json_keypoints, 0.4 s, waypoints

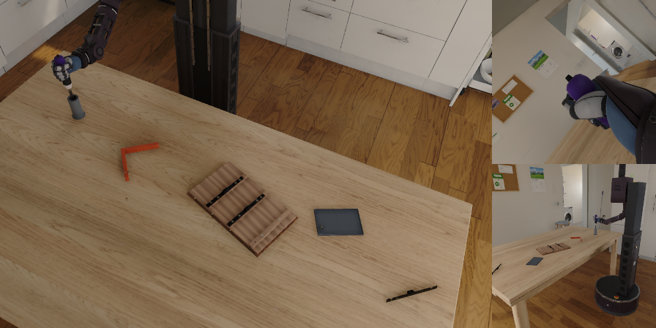R 496 -208 237, 77 63 13, 62 -78 12, 0, tips 31 52 87, 16 29 63, 5 27 62, -7 24 58, -18 25 54. Base. Camera 1253 767 1208, -57 -23 -79, -43 90 6
{"arm": {"points": [403.8, -283.2, 221.3, 489.6, -200.0, 235.8, 501.9, -215.6, 238.2], "thumb": [30.7, 51.7, 87.2], "index": [16.3, 28.6, 63.3], "middle": [4.5, 26.6, 61.8], "ring": [-7.2, 23.5, 58.1], "little": [-18.0, 24.6, 53.8]}, "base": [0.0, 0.0, 0.000]}

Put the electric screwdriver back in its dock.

{"arm": {"points": [403.8, -283.4, 183.8, 489.6, -200.0, 197.8, 501.9, -215.6, 200.2], "thumb": [28.2, 61.6, 81.2], "index": [17.2, 37.6, 42.3], "middle": [3.8, 38.8, 47.1], "ring": [-7.7, 34.5, 43.1], "little": [-16.9, 33.4, 38.7]}, "base": [0.0, 0.2, 0.000]}
